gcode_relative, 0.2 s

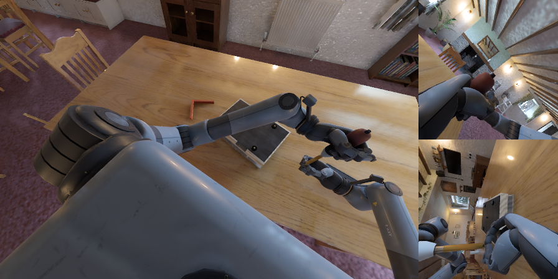R 438 -157 139, -48 82 32, 66 57 -49, 0, tips 18 38 107, 24 50 109, 6 44 67, -13 41 60. L 391 -199 323, -77 -64 2, -64 77 -1, 0, tips 37 -58 105, 24 -37 70, 6 -36 70, -12 -32 64. Base. Head 35 62. Camera 103 36 650, 38 27 -88, 57 -82 0

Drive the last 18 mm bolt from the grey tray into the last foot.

T1 G91 G1 X1.6 Y1.1 Z2.3
